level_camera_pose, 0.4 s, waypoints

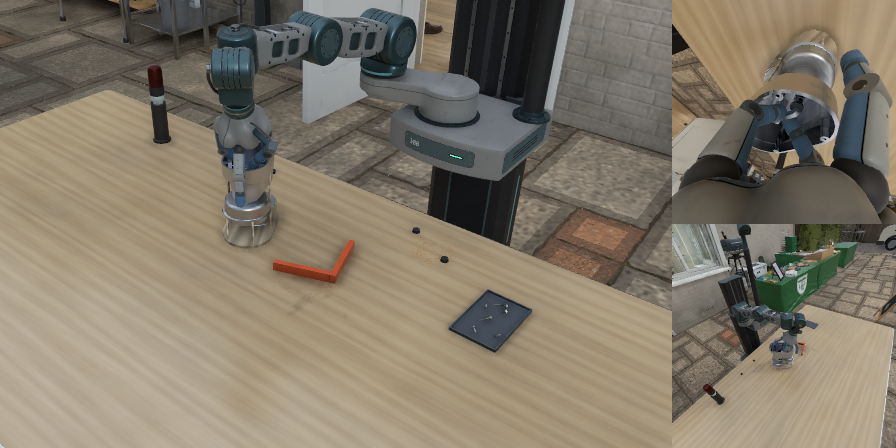R -160 722 1340, 3 92 38, -100 0 8, 0, tips 0 -8 157, 97 0 155, 0 9 157, -97 0 155. Base. Camera 888, 2 54 84, 100 -3 0
R460680585503592538400500508000t500500500i500500500m500500500r500500500 B500500500

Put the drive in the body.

R460681585503592538400500508000t500518489i501500500m500469477
